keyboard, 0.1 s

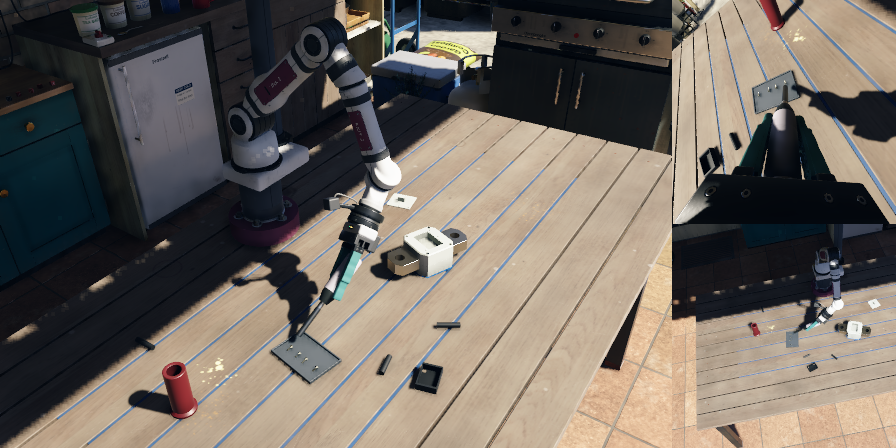R -39 784 939, -42 71 -57, -39 42 82, 33. Camera 860, -2 56 83, 100 4 0

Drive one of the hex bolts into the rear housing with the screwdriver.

> a1 f5 s1 x33
